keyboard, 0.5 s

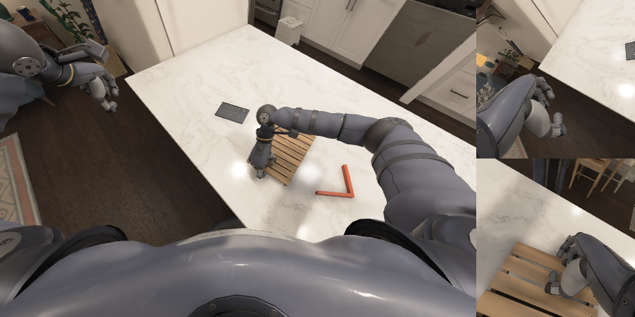R 123 585 256, 40 91 -9, -58 18 -80, 18, tips 17 24 106, 17 70 108, 6 44 74, -10 40 66, -21 39 59. L -341 321 347, 0 100 0, 23 0 -97, 18, tips 17 -24 106, 17 -70 108, 6 -44 74, -10 -40 66, -22 -39 59. Base. Camera 594, 0 89 47, 100 0 0

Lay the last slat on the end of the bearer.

R> a5 r12 k2 j2 x1 L> x1
